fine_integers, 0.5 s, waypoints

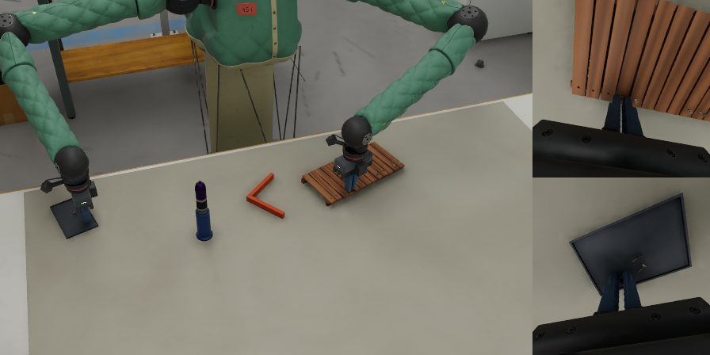R 606 -667 15, 0 0 -100, -99 -12 0, 9. L 734 109 40, 0 0 -100, -30 95 0, 5. Base. Camera 1988 -552 1357, -70 22 -68, 29 96 1
60591,-66693,1502,23469,-20834,-25,909,73405,10863,4013,-4737,31049,-8,503,0,0,0

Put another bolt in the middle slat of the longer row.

60549,-66728,1499,23466,-20835,-27,957,73452,10871,3980,-4739,31049,-5,2003,-1,-6,1
